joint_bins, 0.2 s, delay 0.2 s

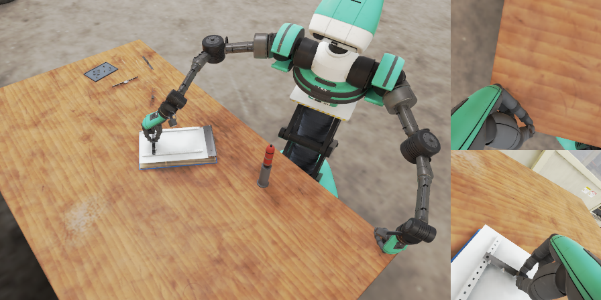R joints 80 69 -74 80 48 -70 72, 595 -529 56, 0 0 -100, 59 -81 0, 0, tips 15 38 125, 16 56 126, 7 45 64, -10 42 57, -21 41 52. L joints 83 42 -64 40 80 -104 28, 539 387 48, -70 -44 -56, -47 -30 83, 0, tips 15 -41 124, 16 -53 125, 6 -44 70, -10 -41 62, -21 -40 57. Torso joints 180. Base. Camera 1365 166 1115, -61 -29 -74, -48 87 6

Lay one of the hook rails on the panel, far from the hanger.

128 128 128 128 128 128 128 0 128 128 128 128 128 128 128 128 128 128 128 128 128 128 128 128 128 128 128 128 128 128 0 128 128 128 128 128 128 128 128 128 128 128 128 128 128 128 128 128 128 128
